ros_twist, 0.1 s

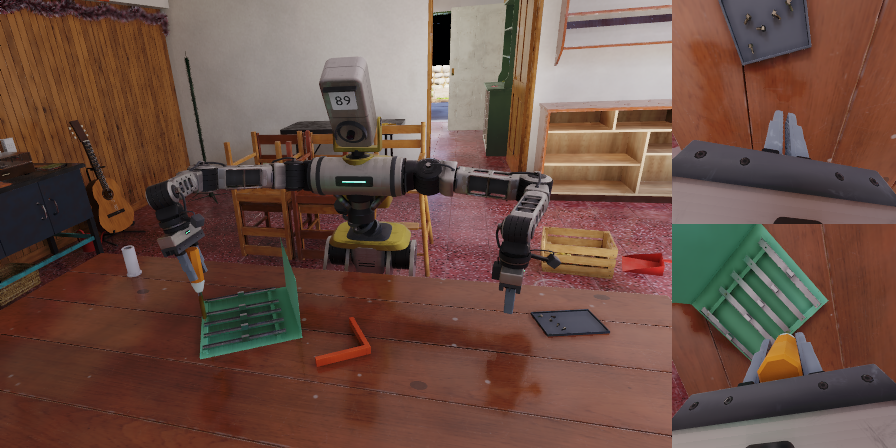R 526 -317 930, 1 26 -97, 100 -2 0, 33. L 376 441 813, -1 -1 -100, 98 -20 -1, 5. Base. Camera 1347 304 1417, -89 -27 -37, -26 96 -6

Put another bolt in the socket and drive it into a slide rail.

right_twist: {linear: {x: 0.000, y: 0.000, z: 0.000}, angular: {x: 0.00, y: 0.00, z: 0.00}}
right_gripper: {position: 0.023}
left_twist: {linear: {x: -0.005, y: 0.145, z: -0.013}, angular: {x: 0.00, y: 0.02, z: 1.46}}
left_gripper: {position: 0.008}
cmd_vel: {linear: {x: 0.000, y: 0.000}, angular: {z: 0.00}}
